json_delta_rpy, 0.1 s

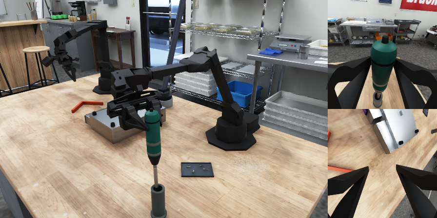R 403 -243 206, 6 54 -84, 45 74 50, 51. L 579 543 294, 19 93 -32, 98 -20 0, 37. Camera 943 953 587, -64 -65 -41, -71 71 -2

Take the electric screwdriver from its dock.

{"right": {"position": {"x": 0.7, "y": 15.4, "z": 4.7}, "rotation": {"roll": 3.3, "pitch": 5.2, "yaw": -2.7}, "grip": 0.83}, "left": {"position": {"x": 4.4, "y": -12.6, "z": 5.6}, "rotation": {"roll": -0.1, "pitch": 0.0, "yaw": -2.5}, "grip": 0.41}}
